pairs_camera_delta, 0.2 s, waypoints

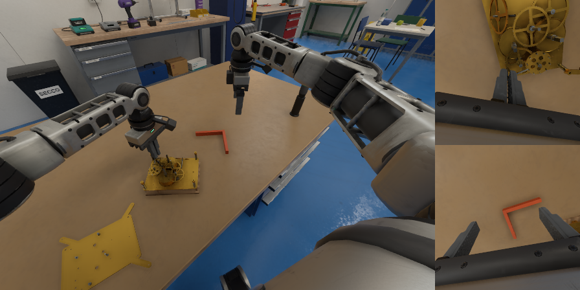R 74 -159 611, 0 70 71, -2 71 -70, 105. L -212 27 556, 0 71 70, -39 65 -66, 4. Base. Head -25 45. Camera 495, 0 -71 -71

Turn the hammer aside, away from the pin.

R: position x=+1 y=+0 z=+0 | L: position x=-1 y=+0 z=+0 rotation rx=+0.4 ry=+7.2 rz=+6.5 grip=-4 | base forward=+0 left=+0 turn_left=+0.0 | head pan=+0.1 tilt=+0.0
